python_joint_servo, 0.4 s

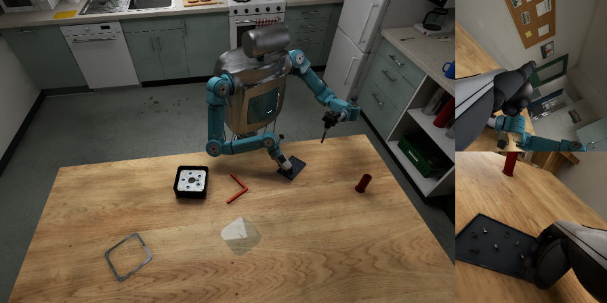R joints 30 23 -45 116 11 -82 53, 460 -72 773, -5 19 -98, 100 4 -4, 5, tips 18 33 107, 18 62 108, 6 44 74. L joints 41 31 -23 96 135 -66 36, 450 88 1095, -62 -71 32, -73 68 9, 0, tips 65 -96 79, 21 -31 71, 5 -31 61. Torso joints 252. Base. Camera 1046 -760 1902, -58 33 -75, 53 85 -3
right.servo_j([0.517, 0.395, -0.788, 2.025, 0.198, -1.423, 0.931])
right.gripper.move(0.005)
right.move_thumb(0.018, 0.033, 0.107)
right.move_index(0.018, 0.062, 0.108)
right.move_middle(0.006, 0.044, 0.074)
left.servo_j([0.722, 0.547, -0.394, 1.683, 2.354, -1.152, 0.621])
left.gripper.move(0.000)
left.move_thumb(0.065, -0.096, 0.079)
left.move_index(0.021, -0.031, 0.071)
left.move_middle(0.005, -0.031, 0.061)
torso.move(0.252)
base.move(0.000, 0.000, 0.000)

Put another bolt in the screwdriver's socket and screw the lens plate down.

right.servo_j([0.494, 0.370, -0.810, 1.991, 0.131, -1.391, 0.959])
right.move_thumb(0.018, 0.032, 0.107)
right.move_middle(0.006, 0.044, 0.075)
left.servo_j([0.724, 0.549, -0.395, 1.685, 2.352, -1.151, 0.622])
left.move_thumb(0.064, -0.096, 0.079)
left.move_index(0.022, -0.032, 0.065)
left.move_middle(0.005, -0.034, 0.058)
